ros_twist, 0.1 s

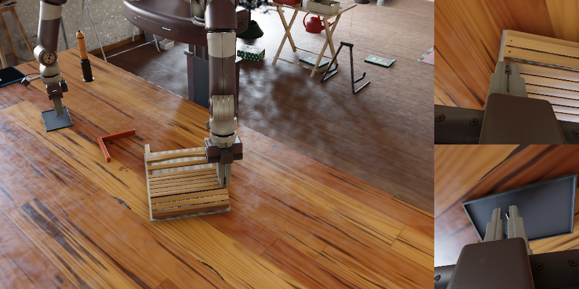R 431 -254 26, 0 0 -100, 43 90 0, 9. L 364 517 83, 6 8 -100, 80 -59 0, 6. Base. Camera 1026 1089 825, -60 -55 -58, -67 74 0

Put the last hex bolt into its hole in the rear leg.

right_twist: {linear: {x: 0.001, y: 0.014, z: -0.024}, angular: {x: 0.00, y: 0.00, z: 0.00}}
right_gripper: {position: 0.010}
left_twist: {linear: {x: 0.000, y: 0.000, z: 0.000}, angular: {x: 0.00, y: 0.00, z: 0.00}}
left_gripper: {position: 0.000}
cmd_vel: {linear: {x: 0.000, y: 0.000}, angular: {z: 0.00}}
